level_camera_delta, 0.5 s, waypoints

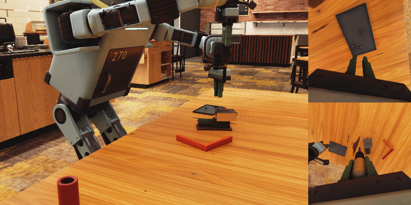R 269 54 1157, -1 100 0, 4 0 -100, 32. L 299 303 1395, -1 100 0, -43 0 90, 18. Base. Camera 369, 0 24 97, 100 1 0

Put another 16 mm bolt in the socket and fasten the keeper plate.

R500499500500500500468 L499511498505500491494 B500500500
